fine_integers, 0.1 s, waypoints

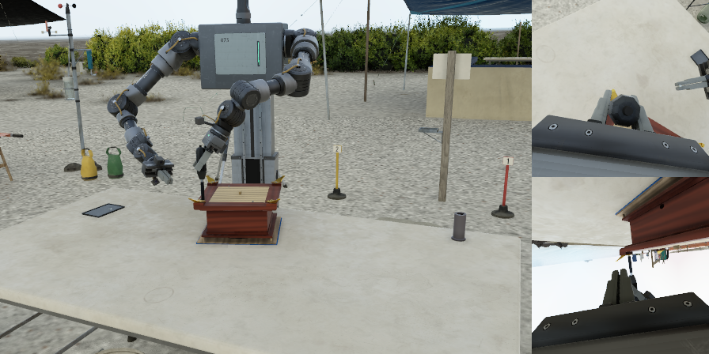R 544 -191 186, 67 68 -30, -73 68 -9, 2. L 671 -36 277, 25 -53 -81, -91 -42 0, 31. Base. Camera 2355 507 698, -95 -18 -26, -18 98 -2
54450,-19117,18615,-8138,17162,4792,177,67146,-3564,27696,22861,-14604,7397,3142,0,0,0

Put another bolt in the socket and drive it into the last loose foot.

55890,-15811,20015,-6949,16547,5624,50,67190,-3561,27220,22984,-14503,7424,43,-3,-2,8
